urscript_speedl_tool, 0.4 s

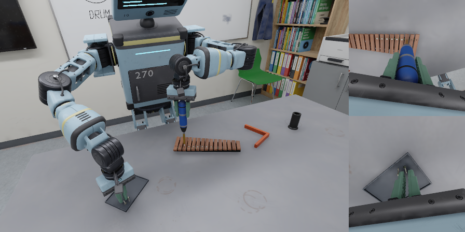R -222 559 429, 0 100 0, -77 0 -63, 8. L 11 377 689, 0 100 1, -96 0 28, 34. Base. Camera 585, -3 49 87, 100 7 0

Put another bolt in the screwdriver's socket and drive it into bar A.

speedl(in_tool([0.001, 0.000, 0.024, 0.00, 0.00, 0.00]), a=5) # right
rq_move(235) # right
speedl(in_tool([0.002, -0.003, 0.009, 0.00, 0.00, 0.00]), a=5) # left
rq_move(209) # left
set_base([0.000, 0.000, 0.000])
